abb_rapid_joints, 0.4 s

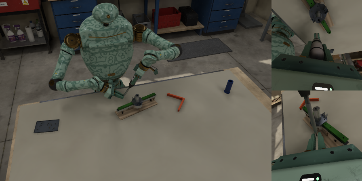R joints 48 35 -59 120 -137 57 -23, 438 19 98, 22 80 -56, 96 -27 0, 9. L joints 91 41 -67 107 138 -105 -24, 463 99 234, -13 -44 -89, 84 -52 14, 36. Torso joints 249. Base. Camera 1556 -194 1159, -72 20 -66, 27 96 0
T_ROB_R: MoveAbsJ [48.3,35.4,-59.5,120.4,-137.1,56.9,-23.4], vmax, fine, tool0;
T_ROB_R: g_MoveTo 9.1;
T_ROB_L: MoveAbsJ [91.0,40.9,-66.8,107.2,138.3,-105.0,-24.1], vmax, fine, tool0;
T_ROB_L: g_MoveTo 36.1;
Set_torso [249.5];
Set_base [0.0,0.0,0.0];

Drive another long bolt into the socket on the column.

T_ROB_R: MoveAbsJ [48.2,37.0,-58.6,122.0,-136.3,57.3,-22.8], vmax, fine, tool0;
T_ROB_R: g_MoveTo 9.5;
T_ROB_L: MoveAbsJ [91.8,41.2,-66.6,107.0,139.3,-105.7,-24.6], vmax, fine, tool0;
T_ROB_L: g_MoveTo 26.3;
